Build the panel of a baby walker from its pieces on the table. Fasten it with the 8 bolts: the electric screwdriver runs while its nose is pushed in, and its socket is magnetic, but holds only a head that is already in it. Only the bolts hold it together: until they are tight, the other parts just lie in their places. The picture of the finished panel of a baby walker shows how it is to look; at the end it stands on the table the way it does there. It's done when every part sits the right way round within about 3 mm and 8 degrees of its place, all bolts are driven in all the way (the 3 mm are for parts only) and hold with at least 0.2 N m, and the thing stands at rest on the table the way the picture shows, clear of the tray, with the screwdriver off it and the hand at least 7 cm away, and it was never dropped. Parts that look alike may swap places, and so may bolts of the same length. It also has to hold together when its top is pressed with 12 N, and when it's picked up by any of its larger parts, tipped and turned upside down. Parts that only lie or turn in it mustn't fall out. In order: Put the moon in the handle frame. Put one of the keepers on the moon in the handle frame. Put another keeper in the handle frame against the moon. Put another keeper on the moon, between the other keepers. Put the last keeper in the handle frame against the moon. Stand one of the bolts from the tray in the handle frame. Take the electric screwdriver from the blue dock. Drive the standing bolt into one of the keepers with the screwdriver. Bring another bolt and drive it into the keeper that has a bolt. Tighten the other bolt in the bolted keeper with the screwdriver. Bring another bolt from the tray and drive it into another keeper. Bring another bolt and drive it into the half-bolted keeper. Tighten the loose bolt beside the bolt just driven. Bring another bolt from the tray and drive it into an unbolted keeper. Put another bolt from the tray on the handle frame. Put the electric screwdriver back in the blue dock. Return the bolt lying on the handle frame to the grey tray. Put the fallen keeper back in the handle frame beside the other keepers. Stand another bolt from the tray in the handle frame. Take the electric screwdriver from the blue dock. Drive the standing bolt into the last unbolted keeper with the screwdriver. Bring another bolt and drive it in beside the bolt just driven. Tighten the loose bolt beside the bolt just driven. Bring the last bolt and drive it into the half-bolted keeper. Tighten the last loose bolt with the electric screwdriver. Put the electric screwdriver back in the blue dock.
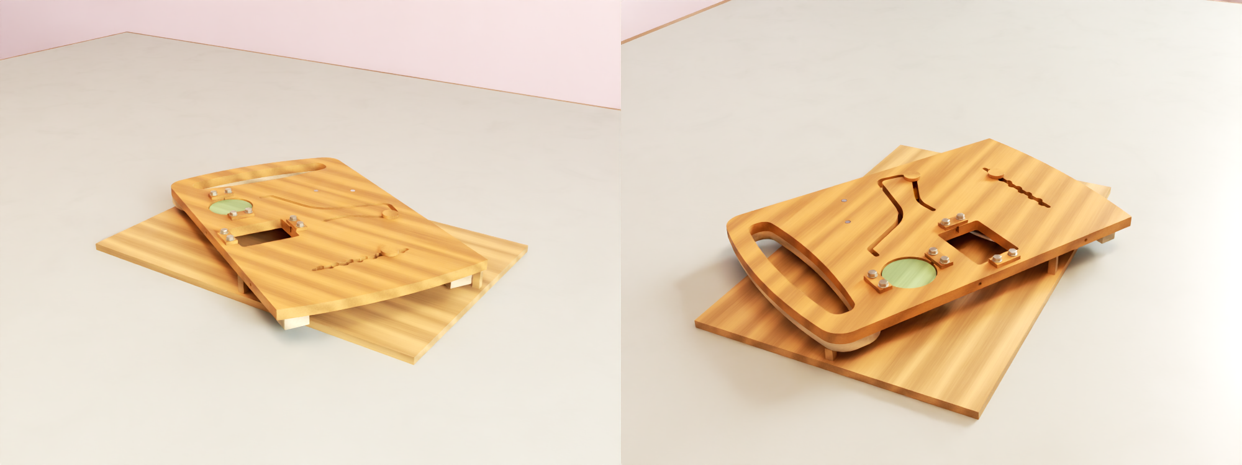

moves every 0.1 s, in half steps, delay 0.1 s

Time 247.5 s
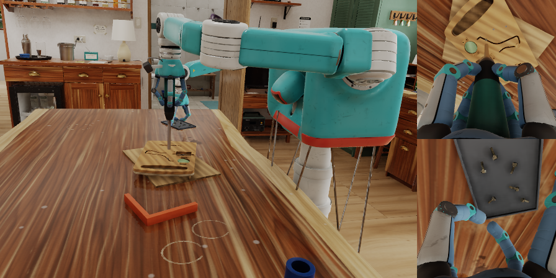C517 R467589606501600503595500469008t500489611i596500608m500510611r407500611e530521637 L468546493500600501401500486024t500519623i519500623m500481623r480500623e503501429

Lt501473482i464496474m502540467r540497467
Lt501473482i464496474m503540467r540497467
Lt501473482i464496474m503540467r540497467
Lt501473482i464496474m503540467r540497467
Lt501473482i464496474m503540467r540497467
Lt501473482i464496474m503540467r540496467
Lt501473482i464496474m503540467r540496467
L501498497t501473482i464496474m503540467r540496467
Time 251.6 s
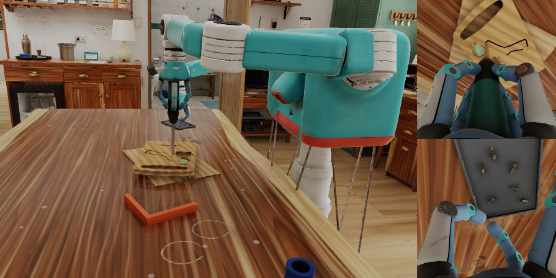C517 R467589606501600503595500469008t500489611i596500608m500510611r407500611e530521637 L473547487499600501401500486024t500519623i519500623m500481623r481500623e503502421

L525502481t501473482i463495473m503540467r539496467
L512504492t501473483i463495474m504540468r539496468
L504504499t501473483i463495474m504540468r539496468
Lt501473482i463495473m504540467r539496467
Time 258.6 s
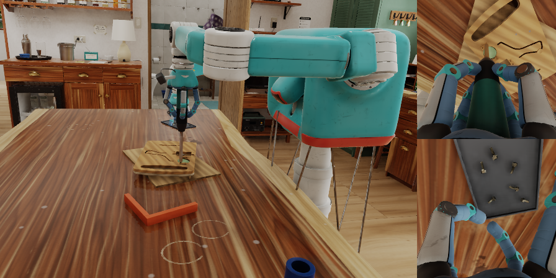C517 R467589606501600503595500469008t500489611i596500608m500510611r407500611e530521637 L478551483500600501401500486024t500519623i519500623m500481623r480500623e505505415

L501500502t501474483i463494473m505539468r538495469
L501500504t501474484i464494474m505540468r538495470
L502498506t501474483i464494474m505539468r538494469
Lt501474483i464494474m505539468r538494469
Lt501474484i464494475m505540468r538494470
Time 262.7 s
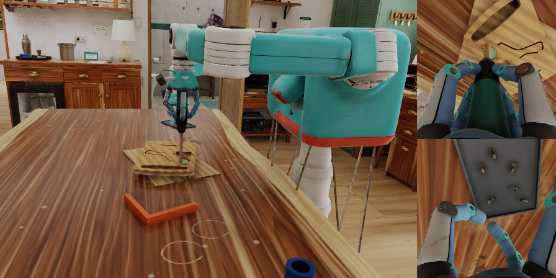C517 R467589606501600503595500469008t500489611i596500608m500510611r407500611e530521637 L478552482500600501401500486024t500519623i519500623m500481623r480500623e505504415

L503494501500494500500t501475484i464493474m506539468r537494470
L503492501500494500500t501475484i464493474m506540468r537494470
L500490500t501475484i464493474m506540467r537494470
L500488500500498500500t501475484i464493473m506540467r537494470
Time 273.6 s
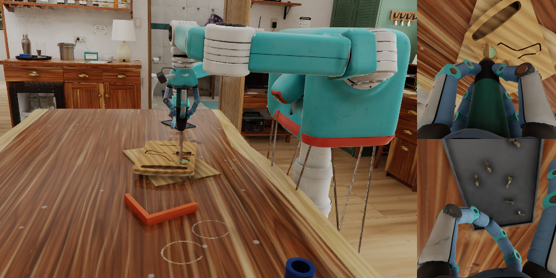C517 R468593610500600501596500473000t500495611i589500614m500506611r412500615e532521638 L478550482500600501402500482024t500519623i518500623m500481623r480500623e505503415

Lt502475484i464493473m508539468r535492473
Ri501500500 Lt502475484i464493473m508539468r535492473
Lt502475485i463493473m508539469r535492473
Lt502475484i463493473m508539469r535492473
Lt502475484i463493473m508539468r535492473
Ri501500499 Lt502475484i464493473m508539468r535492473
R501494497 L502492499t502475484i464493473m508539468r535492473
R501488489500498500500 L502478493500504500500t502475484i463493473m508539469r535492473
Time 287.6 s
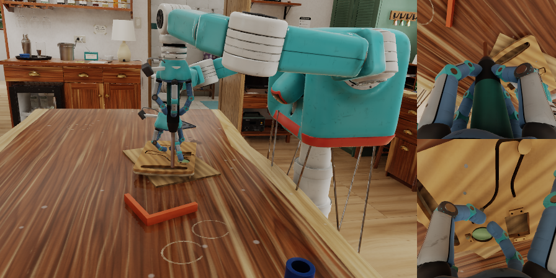C517 R468584496500600501586500550007t500490611i596500609m500510611r408500612e492531564 L475543455500600501401500486020t500517622i517500622m500483622r482500623e512499394

R509482596500478500500 L490496592t500475484i466499473m501536471r538499467
R509488596499476498500 L488498592i466499473m501536471r538499467
R507496597499474498500 L488498592i466499473m501536471r538499467
R507498597502474499500e524498587 L490502585i466499473m501536471r538499467
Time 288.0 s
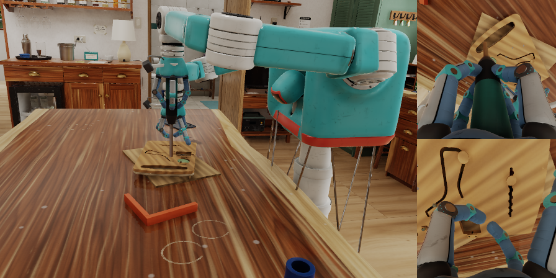C517 R469580517500600500577500564007t500490611i596500609m500510611r408500612e493529585 L472543475500600501401501486020t500517622i517500622m500483622r482500623e505498412

R507496597502474499500 L492504572i466499473m501536471r538499467
R509496598500474500500 L495504550501500502500i466499473m501536471r538499467
R509498598500474500500 L495502531i466499473m501536471r538499467
R510498594500474500500 L499500515i466499473m501536471r539499467
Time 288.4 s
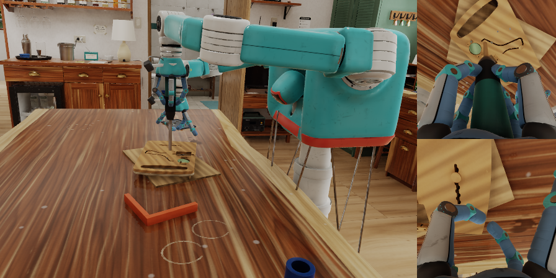C517 R470580539500600500562500578007t500490611i596500609m500510611r408500612e500527605 L469545491500600500401500486020t500517622i517500622m500483622r482500623e503499427

R508498594500474500500 Li466499473m501536471r539499467
R507498597500474500500 Li466499473m501536471r539499467
R505498597502474499500 Li466499473m501536471r539499467
R506498595502474499500 Li466499473m501536471r539499467
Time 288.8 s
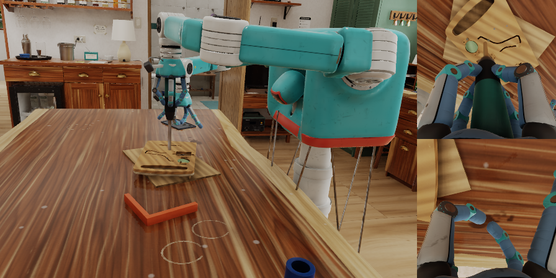C517 R472580560500600500546500589007t500490611i596500609m500510611r408500612e510522622 L469545493500600501401500486020t500517622i517500622m500483622r482500623e503499429

R506496595500474500500 Li466499473m501536471r539499467
R506494595500474500500 Li466499473m501536471r539499466
R507494597500472500500 Li466499473m501536471r539499466
R507498597500474500500 Li466499473m501536471r539499466
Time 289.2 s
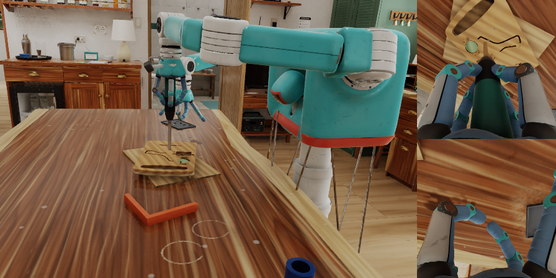C517 R473580581500600500527500596007t500490611i596500609m500510611r408500612e522515633 L469545493500600501401500486020t500517622i517500622m500483622r482500623e503499429

R505502593500476500500 Li466499473m501536471r539499466
R507512590500478500500 Li466499473m501536471r539499466
R507524586500482500500 Li466499473m501536471r539499466
R507530580500484500500 Li466499473m501536471r539499466
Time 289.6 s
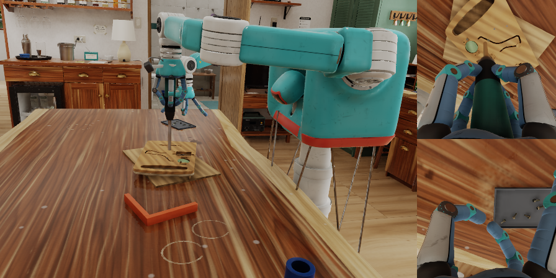C517 R474582602500600500509500600007t500490611i596500609m500510611r408500612e532509640 L469545493500600501401500486020t500517622i517500622m500483622r482500623e503499429

R510528568500488500500 Li466499473m501536471r539499466
R507520548 Li466499473m501536471r539499466
R504512530503496501500 Li466499473m501536471r539499466
R502506514 Li466499473m501536471r539499466
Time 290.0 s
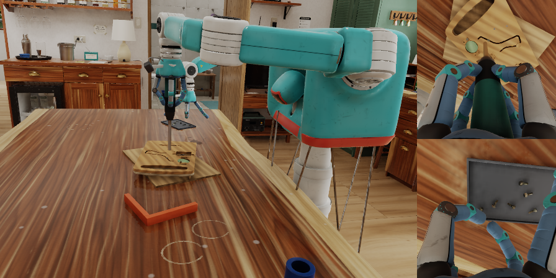C517 R475588616501600500500500600007t500490611i596500609m500510611r408500612e538508642 L469545493500600501401500486020t500517622i517500622m500483622r482500623e503499429

Li466499473m501536471r539499466
R503496501500500500500 Li466499473m501536471r539499466
Li466499473m501536470r539499465
Li466499473m501536470r539499465
Li466499473m501536471r539499465
Li466499473m501536471r539499465
Li466499473m501536471r539499465
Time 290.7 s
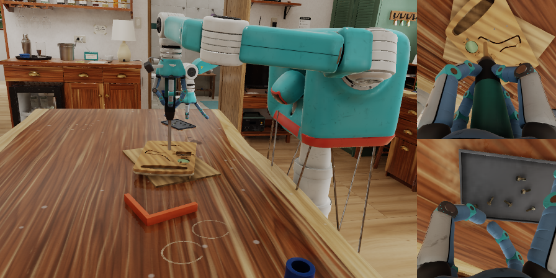C517 R475589618500600500499500600007t500490611i596500609m500510611r408500612e538508643 L469545493500600501401500486020t500517622i517500622m500483622r482500623e503499429

Li466499473m501536470r539499465
Li466499473m501536471r539499465
Li466499473m501536471r539499465
Li466499473m501536471r539499465
Li466499473m501536471r539499465
Li466498474m501536471r539499465
Li466498474m501536471r539499465
Li466498474m501536471r539499465
Li466498474m502536471r539499465
Li466498474m502536471r539499465
Li466498474m502536471r539499465
Lt500475485i466498474m502536471r539499465
Li466498474m502536471r539499465
Li466498474m502536471r539499465
Li466498473m502536471r539499464
Li466498473m502536471r539499464
Li466498473m502536471r539499464
Li466498473m502536471r539499464
Li466498473m502536471r539499464
Li466498474m502536471r539499464
Li466498474m502536471r539499464
Li466498474m502536471r539499464
Li466498474m502536471r539498464
Li466498474m502536471r539498464
Li466498474m502536471r539498464
Li466498474m502536471r539498464
Li466498474m502536471r539498464
Li466498474m502536471r539498464
Li466498474m502536471r539498464
Li466498474m502536471r539498464
Li466498474m502536471r539498464
L502496499i466498474m502536471r539498464
L499500498502500499500i466498474m502536471r539498464
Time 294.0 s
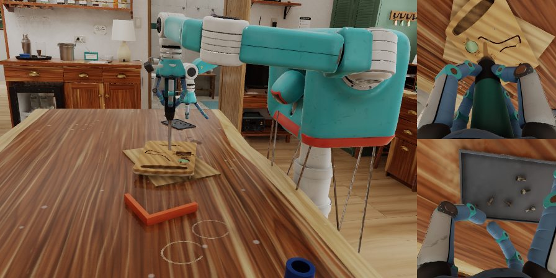C517 R475589618500600500499500600007t500490611i596500609m500510611r408500612e538508643 L469545493500600501401500486020t500517622i517500622m500483622r482500623e503499429

L497508497504500501500i466498474m502536471r539498464
L495514497505500503500i466498474m502536471r539498464
L495514497504500501500i466498474m502536471r539498464
L496512499504500501500i466498474m502536471r539498464
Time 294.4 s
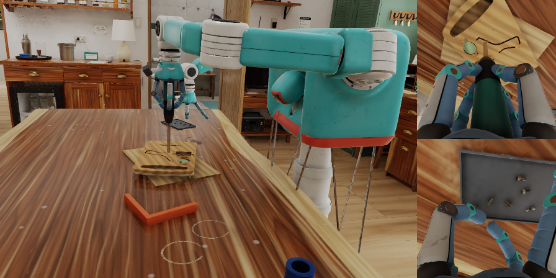C517 R475589618500600500499500600007t500490611i596500609m500510611r408500612e538508643 L468548492499600503401500486020t500517622i517500622m500483622r482500623e503501427

L498510501i466498474m502536471r539498464
L502506499i466498474m502536471r539498464
L502502499i466498474m502536471r539498463
R502496499 L502502499i466498474m502536471r539498463
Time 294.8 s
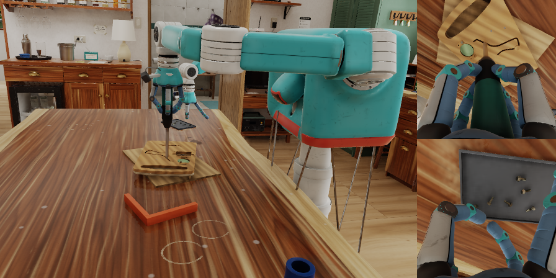C517 R475589618500600500499500600007t500490611i596500609m500510611r408500612e538508643 L467551492499600505401500486020t500517622i517500622m500483622r482500623e503503426

L502502499i466498474m502536471r539498463
L502502499i466498474m502536471r539498463
L502506499i466498474m502536471r539498463
L500508500i466498474m502536471r539498463
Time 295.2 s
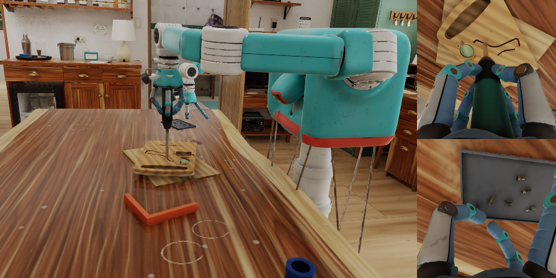C517 R476589618500600500499500600007t500490611i596500609m500510611r408500612e538508643 L467552492499600505401500486020t500517622i517500622m500483622r482500622e503504426

Li466498474m502536471r539498463
L503506501i466498474m502536471r539498463
R500496500 Li466498474m502536471r539498464
Li466498474m502536471r539498464
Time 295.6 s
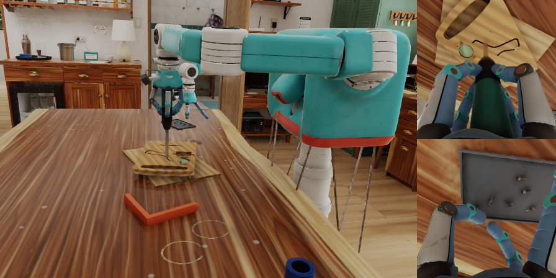C517 R476589618500600500499500600007t500490611i596500609m500510611r408500612e538508643 L467553492499600506401499486020t500517622i517500622m500483622r482500622e503504426

Li466498474m502536471r539498464
Lt501475484i466498474m502536471r539498464
Lt501475484i466498474m502536471r539498464
Lt501475484i466498474m502536471r539498464
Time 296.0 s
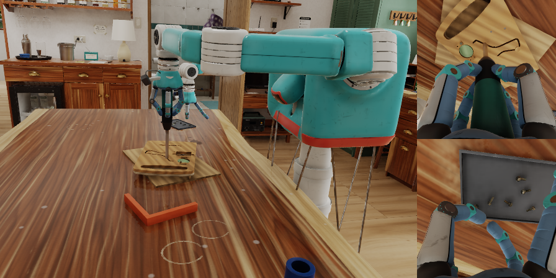C517 R475589618500600500499500600007t500490611i596500609m500510611r408500612e538508642 L467553492499600505401499486020t500517622i517500622m500483622r482500622e503504426

Lt501475484i466498474m502536471r539498464
Lt501475484i466498474m502536471r539498463
Lt501475484i466498474m502536471r539498463
Lt501475484i466498474m502536471r539498463
L502496499t501475484i466498474m502536471r539498463
L502482499t501475484i466498474m502536471r539498463
L509470495t501475484i466498474m502536471r539498463
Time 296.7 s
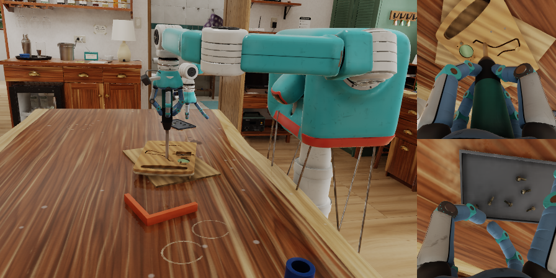C517 R475589618500600500499500600007t500490611i596500609m500510611r408500612e538508642 L467553492499600505401500486020t500517622i517500622m500483622r482500622e503503426

L521458487t501475484i466498474m503536471r539498463
L537462477t501475484i466498474m503536471r539498463
L549478469t501475484i466498474m503536471r539498463
L552492466t501475484i466498474m503536471r539498463
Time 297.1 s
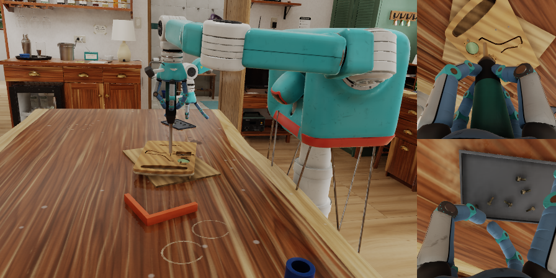C517 R475589618500600500499500600007t500490611i596500609m500510611r408500612e538508642 L471547489499600505401499486020t500517622i517500622m500483622r482500622e503501422

L549496469t501475484i466498474m503536471r539498463
L539498477t501475484i466498474m503536471r539498463
L522504489t501475484i466498474m503536471r539498463
L508506497t501475484i466498474m503536471r539498463
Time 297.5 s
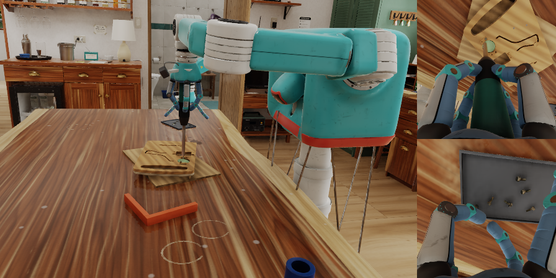C517 R475589618500600500499500600007t500490611i596500609m500510611r408500612e538508642 L481547482499600505401499486020t500517622i517500622m500483622r482500622e505502412

L502504499499500498500t501475484i466498474m503536471r539498463
L502502499t501475484i466498474m503536471r539498463
Lt501475484i466498474m503536471r539498463
L503498501t501475484i466498474m503536471r539498463
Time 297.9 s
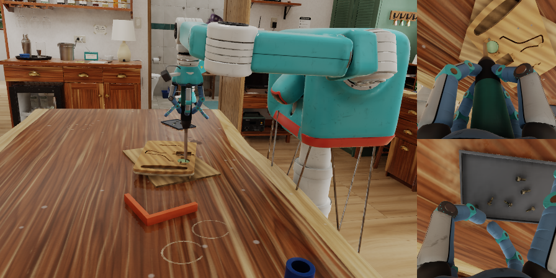C517 R475589618500600500499500600007t500490611i596500609m500510611r408500612e538508642 L482549482500600505401500486020t500517622i517500622m500483622r482500622e505502412

Lt501475484i466498474m503536471r539498463
Lt501475484i466498474m503536471r539498463
Lt501475484i466498473m503536471r539498463
Lt501475484i466498473m503536471r539498463
Lt501475484i466498473m503536471r539498463
Lt501475484i466498474m503536471r539498463
Lt501475484i466498474m503536471r539498463
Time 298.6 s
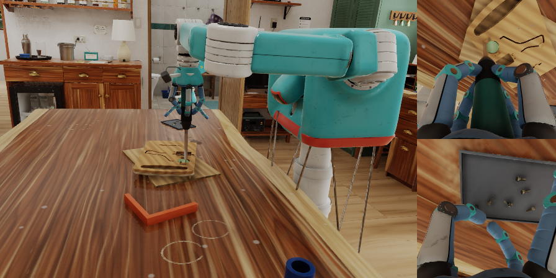C517 R475589618500600500499500600007t500490611i596500609m500510611r408500612e538508642 L482549482500600505401500486020t500517622i517500622m500483622r482500622e505503412

Lt501475484i466498473m503536471r539498463
Lt501476484i466498473m503536471r539498463
Lt501476484i466498473m503536471r539498463
Lt501476485i466498474m503536471r539498463
Lt501476485i466498474m503536471r539498463
Lt501476485i466498474m503536471r539498463
Lt501476485i466498474m503536471r539498463
Lt501476485i466498474m503536471r539498463
Lt501476485i466498474m503536471r539498463
Lt501476485i466498474m503536471r539498463
Lt501476485i466498474m503536471r539498463
Lt501476485i466498474m503536471r539498463
Lt501476485i466498474m503536471r539498463
Lt501476485i465498474m503536471r539498463
Lt501476485i465498474m503536471r539498463
Lt501476485i465498474m503536471r539498463
Lt501476485i465498474m503536471r539498463
Lt501476485i465498474m503536471r539498463
Lt501476485i465498474m503536471r539498463
Lt501476485i465498473m503536471r539498463
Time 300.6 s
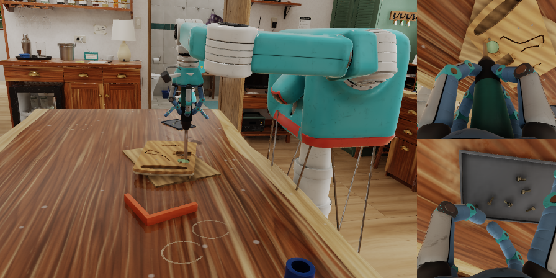C517 R475589618500600500499500600007t500490611i596500609m500510611r408500612e538508642 L482549482500600505401500486020t500517622i517500622m500483622r482500622e505503412

Lt501476485i465498473m503536471r539498463
L501496502t501476485i465498473m503536471r539498463
L501498504t501476485i465498473m503536471r539498463
Lt501476485i465498473m503536471r539498463
L503498501t501476485i465498473m503536471r539498463
Lt501476485i465498473m503536471r539498463
Lt501476485i465498473m503536471r539498463
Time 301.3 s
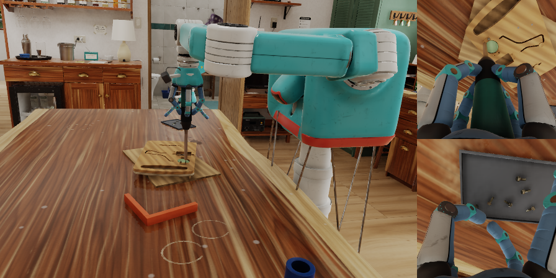C517 R475589618500600500499500600007t500490611i596500609m500510611r408500612e538508642 L482549483500600505401500486020t500517622i517500622m500483622r482500622e505503412

Lt501476485i465498473m503536471r539498463
Lt501476485i465498473m503536471r539498463
Lt501476485i465498473m503536471r539498463
Lt501476485i465498473m503536471r539498463
Lt501476485i465498473m503536471r539498463
Lt501476485i465498473m503536471r539498463
Lt501476485i465498473m503536471r539498463
L500494500t501476485i465498473m503536471r539498463
L499490498t501476485i465498473m503536471r539498463
